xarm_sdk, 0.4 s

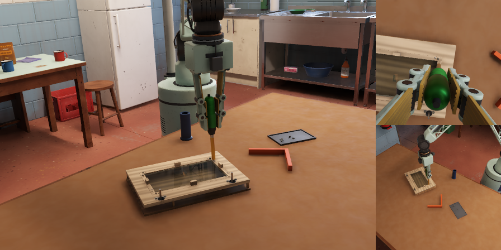R -154 -753 167, 1 4 -100, 100 5 2, 31. Base. Camera -535 -1809 574, 26 90 -35, 95 -30 -5
arm.set_servo_cartesian([-153.7, -753.3, 167.4, 179.1, -2.1, 93.2])
arm.set_gripper_position(151)
base.move(0.0, 0.0, 0.0)

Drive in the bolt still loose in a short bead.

arm.set_servo_cartesian([-153.5, -753.5, 163.2, 179.4, -2.5, 93.2])
arm.set_gripper_position(96)
